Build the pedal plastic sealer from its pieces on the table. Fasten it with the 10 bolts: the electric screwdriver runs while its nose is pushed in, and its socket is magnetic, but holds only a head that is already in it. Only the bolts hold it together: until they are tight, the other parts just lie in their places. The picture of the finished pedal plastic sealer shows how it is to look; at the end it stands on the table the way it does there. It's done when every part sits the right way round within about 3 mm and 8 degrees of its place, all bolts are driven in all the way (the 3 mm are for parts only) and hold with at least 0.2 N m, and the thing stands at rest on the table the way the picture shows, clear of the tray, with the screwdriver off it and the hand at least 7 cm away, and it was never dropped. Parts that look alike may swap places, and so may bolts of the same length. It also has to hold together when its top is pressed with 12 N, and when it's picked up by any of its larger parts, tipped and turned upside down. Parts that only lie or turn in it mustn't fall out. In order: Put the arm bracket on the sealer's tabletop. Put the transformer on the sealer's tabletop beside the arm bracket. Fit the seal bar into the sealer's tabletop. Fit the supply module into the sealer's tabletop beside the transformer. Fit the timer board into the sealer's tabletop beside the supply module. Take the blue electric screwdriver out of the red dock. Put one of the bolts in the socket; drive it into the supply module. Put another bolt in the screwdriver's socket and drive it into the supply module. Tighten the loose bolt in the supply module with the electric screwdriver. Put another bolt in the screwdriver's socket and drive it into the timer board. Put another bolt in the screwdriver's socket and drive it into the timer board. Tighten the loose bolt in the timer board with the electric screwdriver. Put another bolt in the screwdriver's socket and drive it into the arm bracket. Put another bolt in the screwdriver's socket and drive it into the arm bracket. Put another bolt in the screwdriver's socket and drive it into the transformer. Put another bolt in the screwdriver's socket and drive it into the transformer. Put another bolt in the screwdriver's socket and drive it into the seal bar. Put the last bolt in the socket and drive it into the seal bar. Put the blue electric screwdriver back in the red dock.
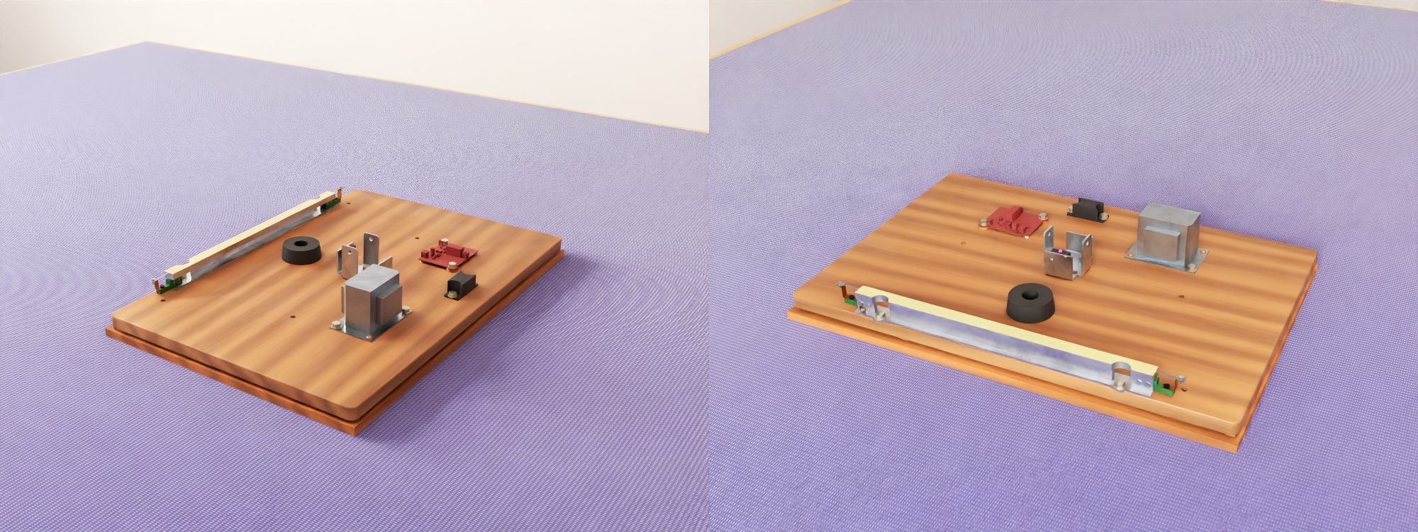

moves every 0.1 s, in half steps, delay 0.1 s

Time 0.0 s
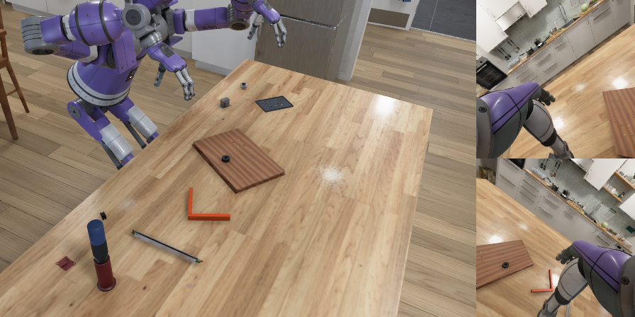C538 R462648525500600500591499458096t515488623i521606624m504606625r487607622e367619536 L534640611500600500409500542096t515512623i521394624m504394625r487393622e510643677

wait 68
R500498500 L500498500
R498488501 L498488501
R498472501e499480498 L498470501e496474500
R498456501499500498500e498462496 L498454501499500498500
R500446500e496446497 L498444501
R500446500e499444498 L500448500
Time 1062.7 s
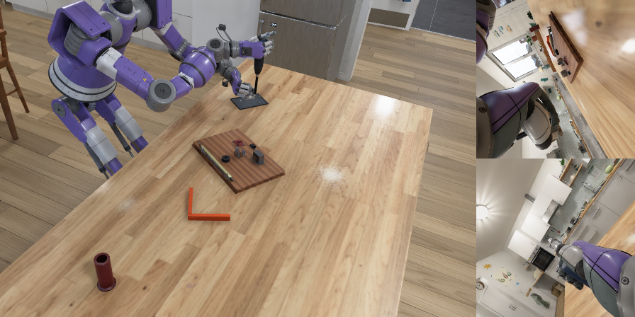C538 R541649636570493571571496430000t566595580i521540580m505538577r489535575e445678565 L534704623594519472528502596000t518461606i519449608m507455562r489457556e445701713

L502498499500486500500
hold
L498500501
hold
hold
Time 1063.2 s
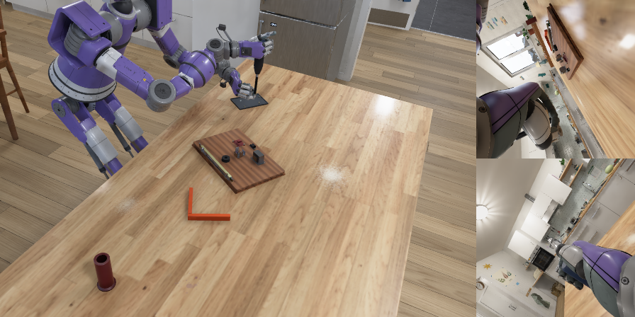C538 R541649636570493571571496430000t566595580i521540580m505538577r489535575e445678566 L534704623596519478522502598000t518461606i519449608m507455562r489457556e441706707

hold
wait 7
L500502500
L499504498
hold
hold
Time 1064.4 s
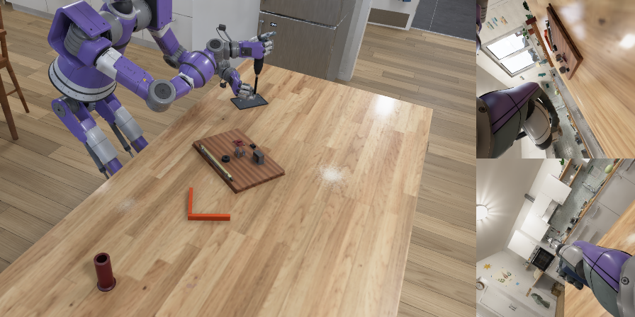C538 R541649636570492571571497430000t566595580i521540580m505538577r489535575e445678566 L534704623596519478522502598000t518461606i519449608m507455562r489457556e441706707

L498502501
hold
hold
L500498500
Le494504492
hold
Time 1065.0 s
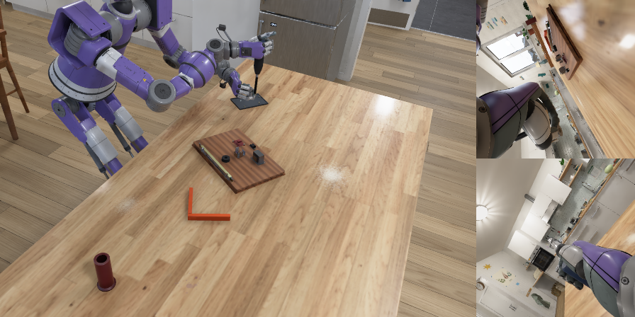C538 R541649636570492571571497430000t566595580i521540580m505538577r489535575e445678566 L534704623596519478522502598000t518461606i519449608m507455562r489457556e441706707

L500502500
hold
hold
hold
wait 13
L497500499500506500500
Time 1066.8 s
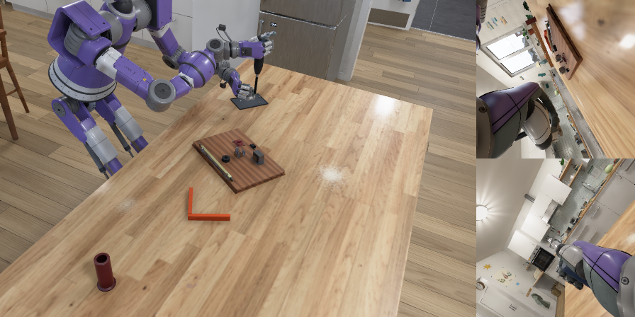C538 R541649636570492571571497430000t566595580i521540580m505538577r489535575e445678566 L534704623596519478522502598000t518461606i519449608m507455562r489457556e440706706

L498500501500516500500e533462546
L499498503500524500500e551440564
L497498504500526500500e555428564
L498500505500524500500
L502504508501522502500
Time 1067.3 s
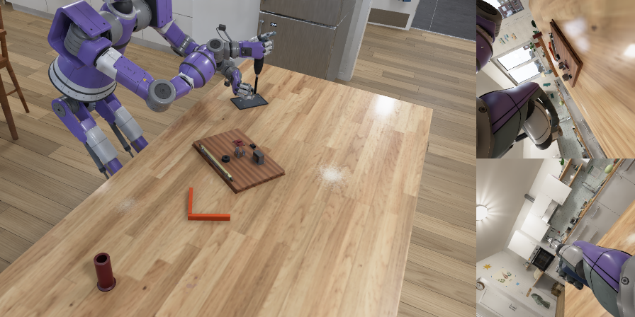C538 R541649636570492571571496430000t566595580i521540580m505538577r489535575e445678566 L533704623590519461539502592000t518461606i519449608m507455562r489457556e451692720

L504500507501520502500e512486505
L498496501t501496498i501504497
L496496497499504498500m500500501r500500501
Lt500497499m500500502
L496498497i500503498m500501503r501501502
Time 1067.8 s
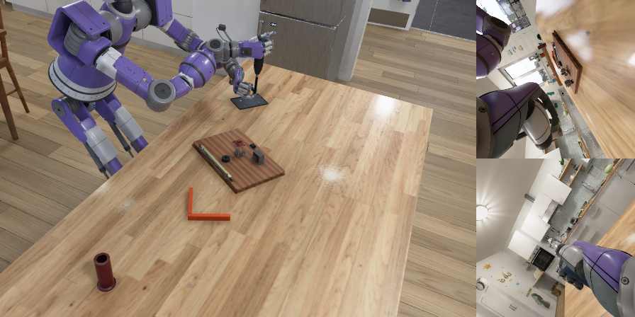C538 R541649636570492571571497430000t566595580i521540580m505538577r489535575e445678566 L533704623586519453547502588000t518461606i520449607m507455563r489457556e453691720

Lr501501502
L499500498m500501502r500501502
L499500498r500500502
hold
L502498499m500500501
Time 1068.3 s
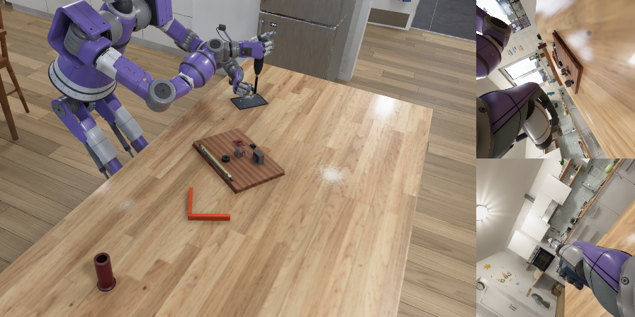C538 R541649636570492571571497430000t566595580i521540580m505538577r489535575e445678566 L532704623586519453547502588000t518460606i519449608m507456566r490458559e453691720

hold
L502500499
L503500501
hold
L501498502
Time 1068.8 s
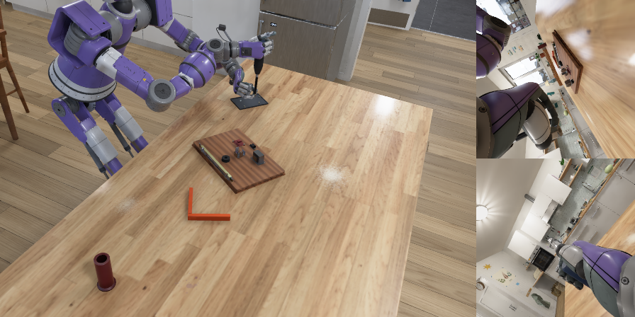C538 R541649636570492571571497430000t566595580i521540580m505538577r489535575e445678566 L533704623586519453547502588000t518460606i519449608m507456567r490458559e453691720

L499498503
L498500505
hold
L498500501
L497500499
L496500497e502496504
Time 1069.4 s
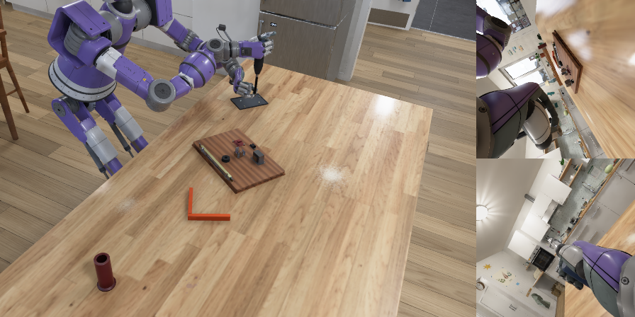C538 R541649636570492571571497430000t566595580i521540580m505538577r489535575e445678566 L533704624586519453547502588000t518460606i519449608m507456567r490458559e453691720

hold
L497498499
L497498499
L499498498
L501498497
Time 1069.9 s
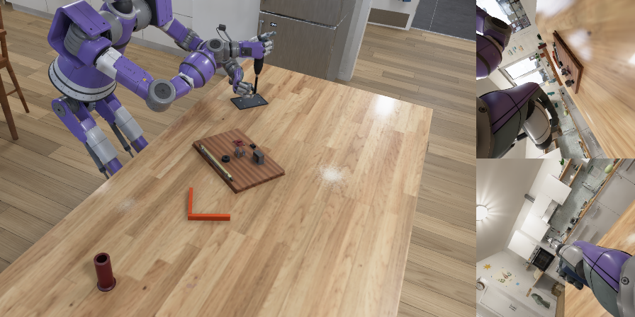C538 R541649636570492571571497430000t566595580i521540580m505538577r489535575e445678566 L532704623586519453547502588000t518460606i519449608m507456567r490458559e453690721

L503500496
L502500499
L501500502
L501498502
hold
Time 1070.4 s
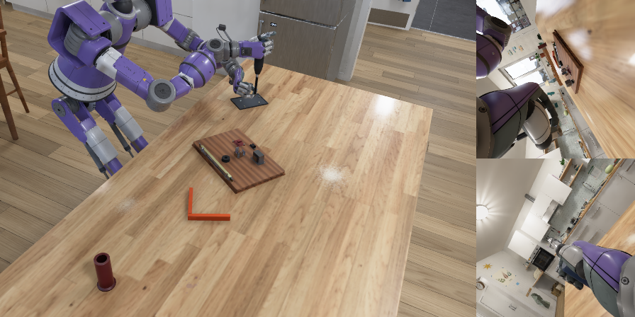C538 R541649636570493571571496430000t566595580i521540580m505538577r489535575e445678566 L533704623586519453547502588000t518460606i519449608m507456567r490458559e453690720

Lt501497499
hold
hold
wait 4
L500502500
L500504500
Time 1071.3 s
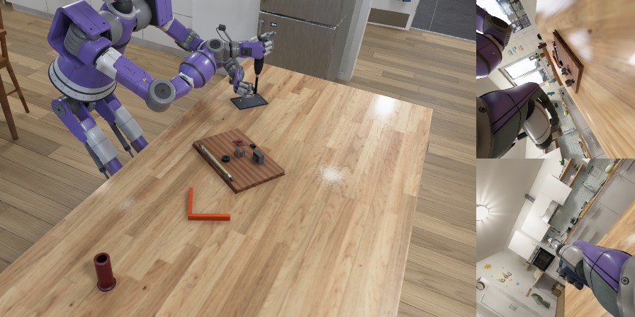C538 R541649636570492571571496430000t566595580i521540580m505538577r489535575e445678566 L533703623586519453547502588000t518460606i519449608m507456567r490458559e453690720

L499504498
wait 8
Lt501497498
hold
hold
Li501504498
Lt501496498m500499499r500500499
Lt501495497i501505497m500499498r500500498
Lr500499498
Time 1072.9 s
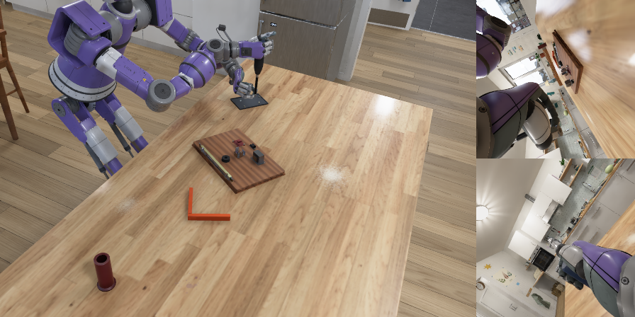C538 R541649636570492571571496430000t566595580i521540580m505538577r489535575e445678566 L533704623586519453547502588000t518461606i519449608m507456566r490458559e453690720

Lm500500498r500499498
Lm500500498
Lr500500499
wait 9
L500502500
Lt500498499i500502499
Lt500501500i500499500
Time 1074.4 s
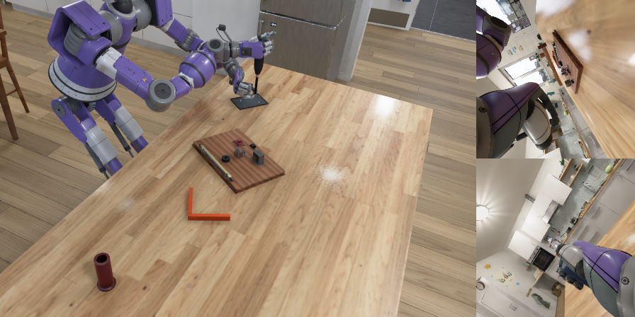C538 R541649636570492571571496430000t566595580i521540580m505538577r489535575e445678566 L533704623586519453547502588000t518461606i519449608m507455563r490457556e453691720

hold
Lt500502500i500498500
Lt500503500i499497500
Lt500505500i499496500
Li499495500m500500501r500500501
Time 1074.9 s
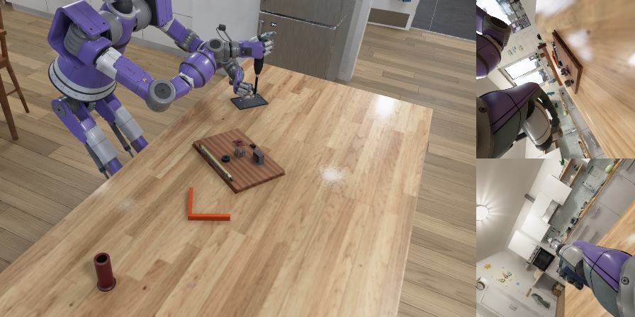C538 R541649636570492571571496430000t566595580i521540580m505538577r489535575e445678566 L533704623586519453547502588000t518463606i519446608m507455563r490457556e453691720

Lt500501500i500496500m500501505r500502505
Li500497500m500500506r500501505
Lm499500506r500501505
Lt499500500m499500506r500501505
hold
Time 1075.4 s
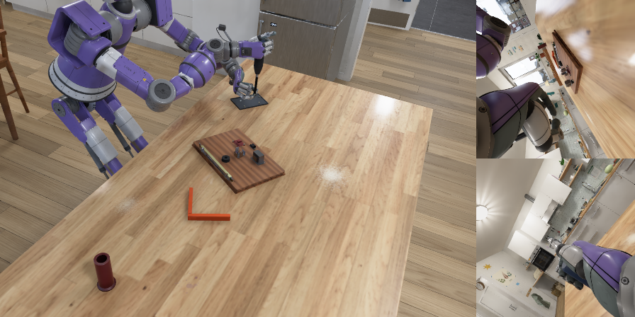C538 R541649636570492571571497430000t566595580i521540580m505538577r489535575e445678566 L533704623586519453547502588002t518465606i519441608m506456570r490459562e453691720

Re504492495 L498500501m500501503r500501503
R498496501e507486492 L496500502m500500502
R500492500e508482489 L493502504
R500490500e508478489 L488502508
R500488496 L487502514500498504500
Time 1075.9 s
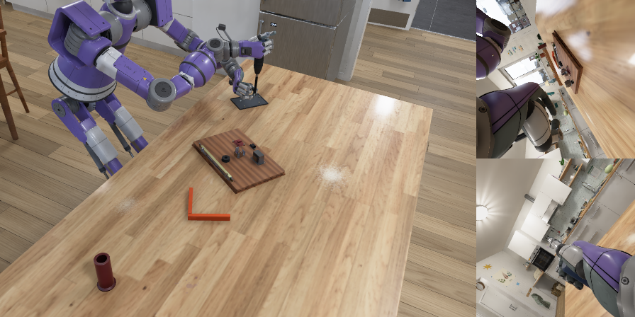C538 R541648636570492571571497430000t566595580i521540580m505538577r489535575e446675564 L532705623586519453547502588002t517466606i519441608m506456574r490460566e452691721

R497486490498502501500 L487500522499494512500
R494488476498504501500e492512493 L492498529500490522500e520434544
R491492460498508501500 L501498533502484530500
R491500455498508501500 L508496529502484530500e551394539
R492502462500508500500 L510496520500486527500e529440517
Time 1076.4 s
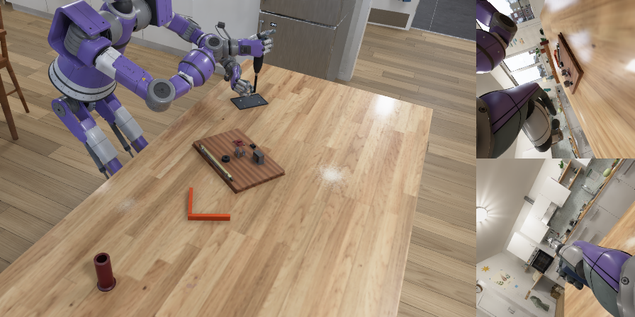C538 R540646630572493568568496427000t566595580i521540580m505538577r489535575e444677561 L531705630586534461539508592002t517466606i519441608m506456574r490460566e459672731

R493502470500506500500 L506500508500490522500
R494500471500506500500 L507498505499490521500
R493502472498506501500 L507500505500490518500
R493502470498506501500e490502480 L510498506500488518500
R492504457500508500500 L509500495500486527500
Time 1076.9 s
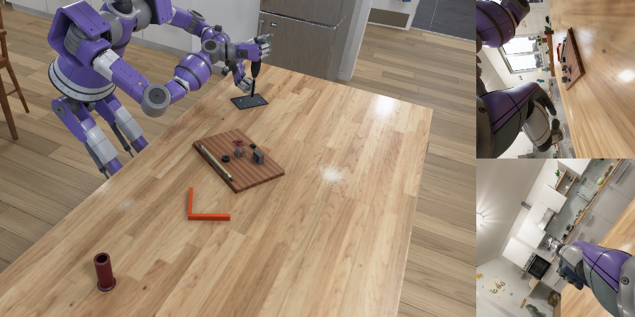C538 R538647621576492564564496423000t566595580i521540580m505538577r489535575e441679557 L533705633581549469528514595002t517466606i519441608m506456574r490460566e458674730

R489508434500512500500e475506461 L510502479501478542500
R487512412498516501500 L509504457502472553500
R486512402498518501500 L507506436504468556500
R487518404500516500500e455534469 L503508422502468557500
R486524406500516500500e447554489 L500508417502468557500
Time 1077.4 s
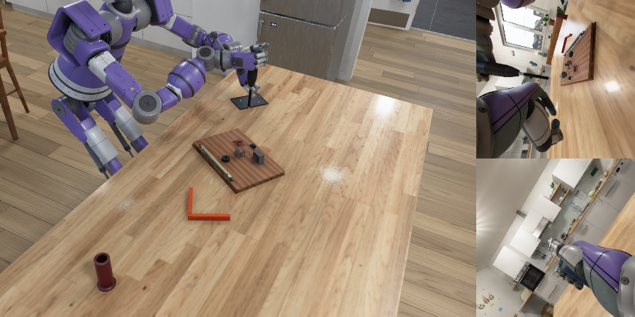C538 R535649601583492555554496416000t566595580i521540580m505538577r489535575e432684547 L534708624560579486499518598002t517466606i519441608m506456574r490460566e466689710

R484528412498516501500e445560503 L499510415503470555500
R482530413498518501500 L500512412503474550500
R483532414500518500500e452536493 L498516409501478542500
R483534414500516500500 L497520403500480536500
R486536424500514500500 L496522401501484529500
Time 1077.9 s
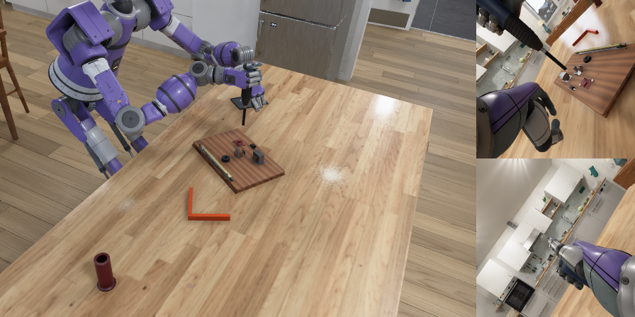C538 R532657578590492542542496409000t566595580i521540580m505538577r489535575e419696546 L532712601522598498470509595002t517466606i519441608m506456574r490460566e477691680

R490536437500514500500e465524502 L496518401501488524500
R493536456498510501500e472530519 L496516408500490518500
R496532475498506501500 L495516420500492513500
R499528485 L494514436501494511500e508480446
R499520494 L496508457499494507500
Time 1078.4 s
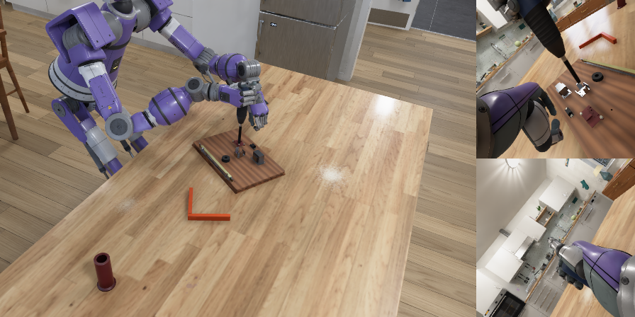C538 R530666565594492534534495406000t566595580i521540580m505538577r489535575e412702548 L530717578503600500459501591002t517466606i519441608m506456574r490460566e480687658

R500514500 L498504474
R501504502501500502500
L499500498500500500500
R500498500
hold
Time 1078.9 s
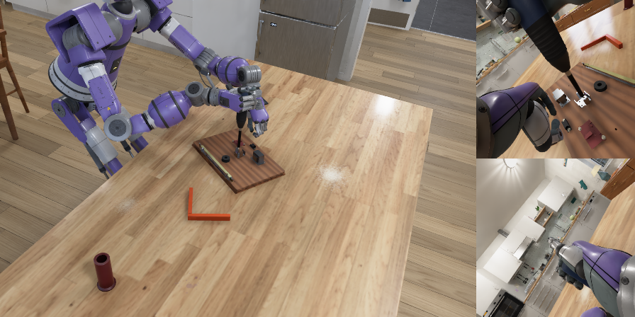C538 R530669564594491534534496406000t566595580i521540580m505538577r489535575e412702549 L530718573500600500457500590002t517466606i519441608m506456574r490460566e480686655

hold
hold
hold
hold
hold
hold
hold
hold
hold
L500500500
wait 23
R500500500
R500504500
R503508501498500501500e496506513
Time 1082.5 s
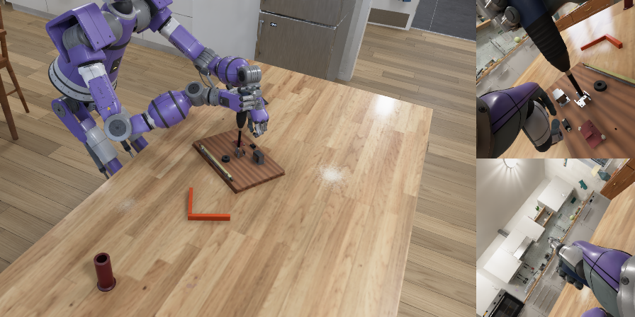C538 R530669564594491534534496406000t566595580i521540580m505538577r489535575e411702549 L530718573500600500457500590002t517466606i519441608m506456574r490460566e480686655

R501510502
R501514502e493514522
R498518501
R499518503
R499514503
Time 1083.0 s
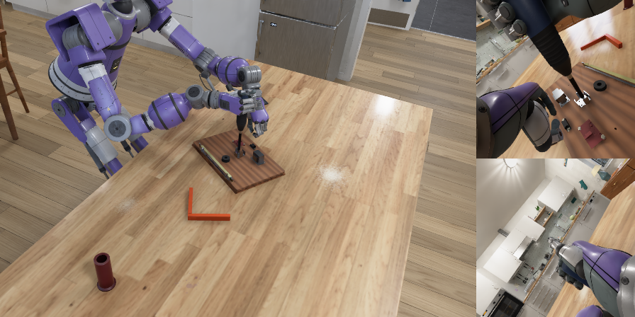C538 R530673564594492534534495406000t566595580i521540580m505538577r489535575e410706554 L530718573500600500457500590002t517466606i519441608m506456574r490460566e480686655

R499508503
R498504501
R500502500
R500500500
hold
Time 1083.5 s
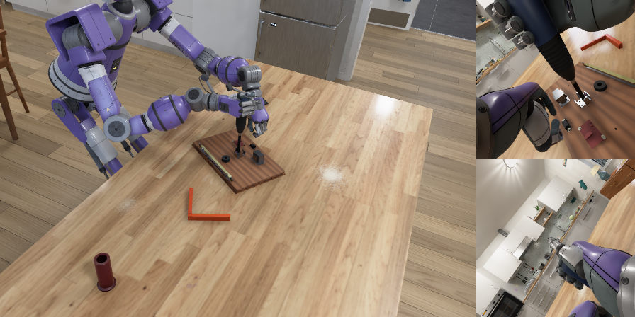C538 R530675565594492534534495406000t566595580i521540580m505538577r489535575e409706555 L530718573500600500457500590002t517466606i519441608m506456574r490460566e480686655

hold
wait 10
R499500498
hold
R502500499
hold
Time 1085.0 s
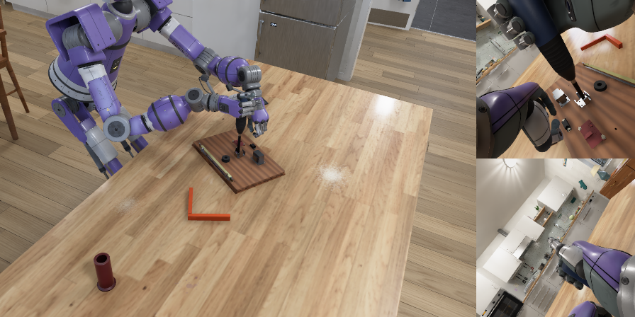C538 R530675564594492534534495406000t566595580i521540580m505538577r489535575e409706555 L530718573500600500457500590002t517466606i519441608m506456574r490460566e480686655

R501500502
hold
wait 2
R497498499
hold
R499500498
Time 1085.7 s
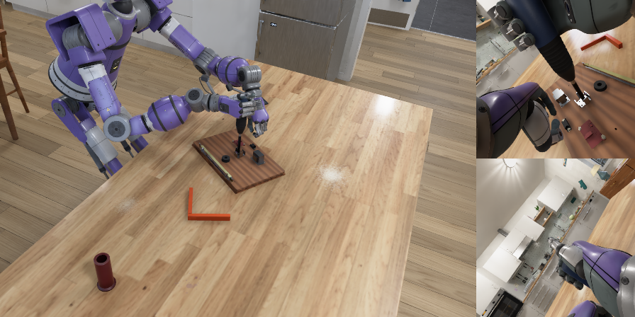C538 R530675565594491534534495406000t566595580i521540580m505538577r489535575e409706555 L530718573500600500457500590002t517466606i519441608m506456574r490460566e480686655

R501500497
R504500498
hold
hold
R499500503
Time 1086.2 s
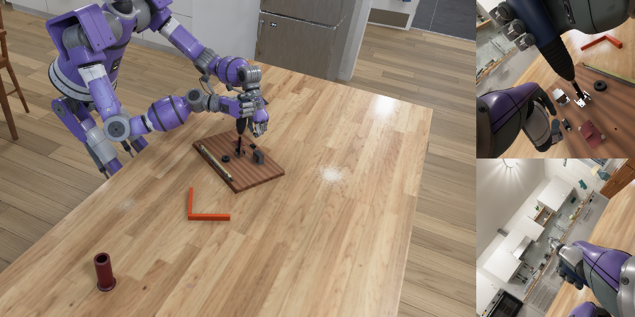C538 R530675564594491534534495406000t566595580i521540580m505538577r489535575e409706555 L530718573500600500457500590002t517466606i519441608m506456574r490460566e480686655

hold
R497500504
hold
R496500502
hold
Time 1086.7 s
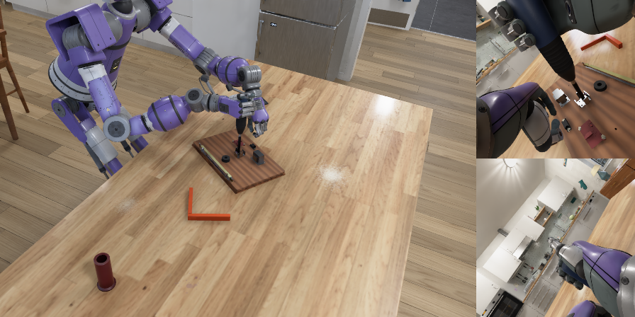C538 R530675565594492534534495406000t566595580i521540580m505538577r489535575e409706555 L530718573500600500457500590002t517466606i519441608m506456574r490460566e480686655

R499500498
R502498495
hold
R504498498
R504500500
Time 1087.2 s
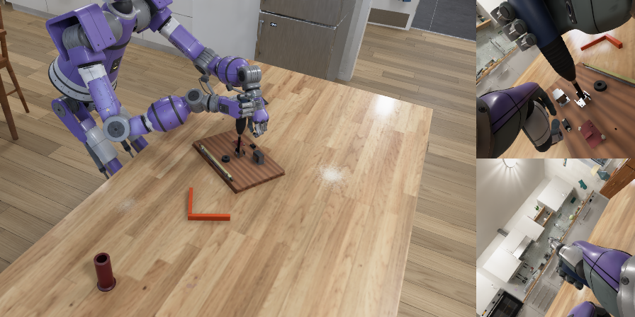C538 R530676564594492534534495406000t566595580i521540580m505538577r489535575e409706555 L530718573500600500457500590002t517466606i519441608m506456574r490460566e480686655

hold
R501500502
R500500504
R497500504
R496500500
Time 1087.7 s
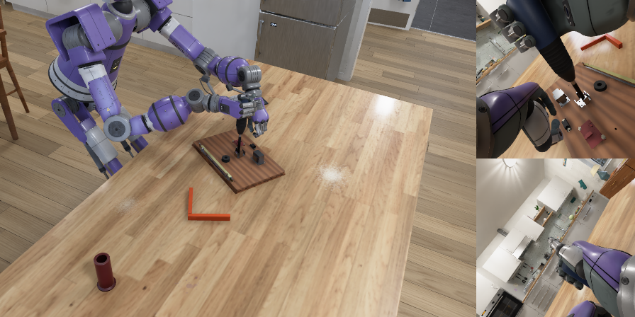C538 R530676565594492534534495406000t566595580i521540580m505538577r489535575e409707555 L530718573500600500457500590002t517466606i519441608m506456574r490460566e480686655

hold
R499500498
hold
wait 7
R501500502
hold
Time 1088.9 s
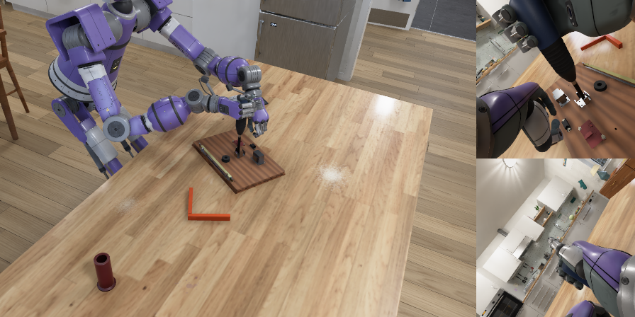C538 R530676564594491534534495406000t566595580i521540580m505538577r489535575e409707555 L530718573500600500457500590002t517466606i519441608m506456574r490460566e480686655

R501502502
R500504500
R500504500
R503506501
R503508501m500501494
R503508501
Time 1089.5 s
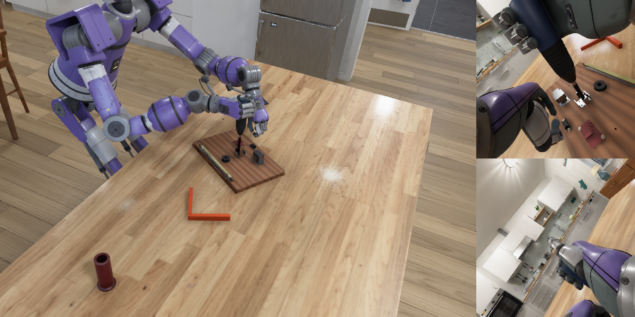C538 R530677565594492534534495406000t566595580i521540580m505538577r489535575e409707556 L530718573500600500457500590002t517466606i519441608m506456574r490460566e480686655

R501506502
hold
R499506503
R498506501
R497506499
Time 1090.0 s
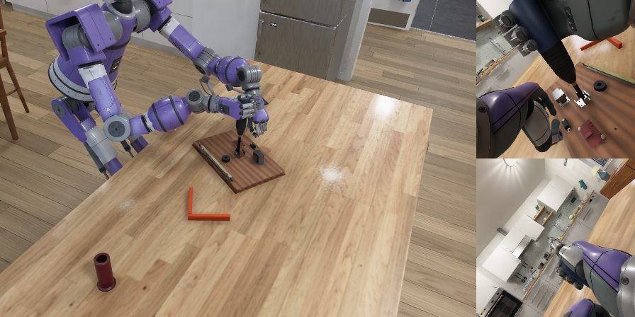C538 R530677565594493534534495406000t566595580i521540580m505538577r489535575e409707556 L530718573500600500457500590002t517466606i519441608m506456574r490460566e480686655

R496506497
R498506496
R500506496
R503506496
R503506496
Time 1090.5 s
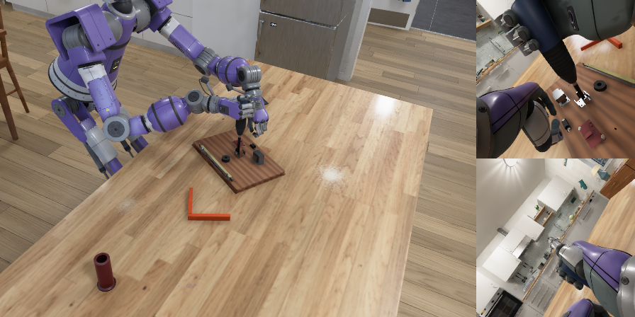C538 R530677565594492534534495406000t566595580i521540580m505538577r489535575e409707556 L530718573500600500457500590002t517466606i519441608m506456574r490460566e480686655

R504506498
R503506501e501500502
hold
R501508502
hold
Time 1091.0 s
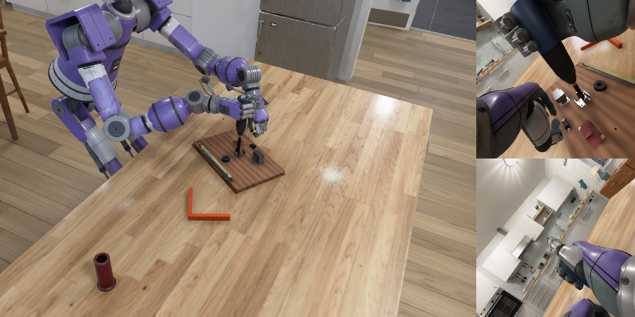C538 R530677565594493534534495406000t566595580i521540580m505538577r489535575e409707556 L530718573500600500457500590002t517466606i519441608m506456574r490460566e480686655

hold
hold
R499506498
R499508498
hold
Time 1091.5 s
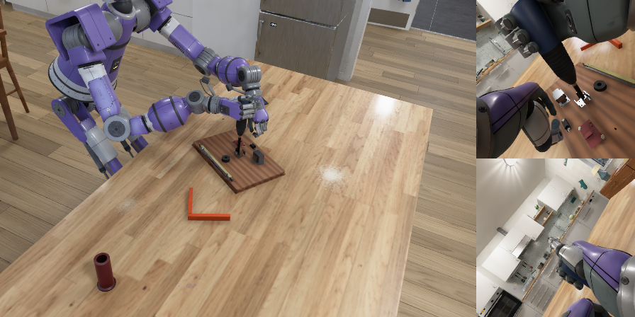C538 R530678565594493534534495406000t566595580i521540580m505538577r489535575e409707556 L530718573500600500457500590002t517466606i519441608m506456574r490460566e480686655

R500510500
R500510500
R500510500
hold
hold
